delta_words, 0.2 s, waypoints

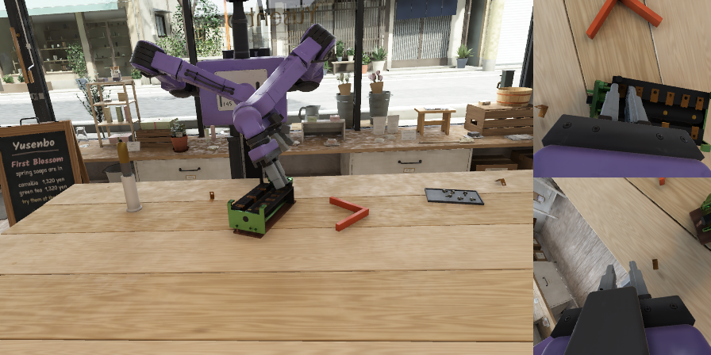R 51 337 1217, 61 79 -4, -54 37 -76, 26. L 19 389 998, 41 89 -20, -45 0 -90, 17. Base. Camera 475, -2 35 94, 100 6 0

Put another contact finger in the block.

R right 0 tipaway 0 L up 7
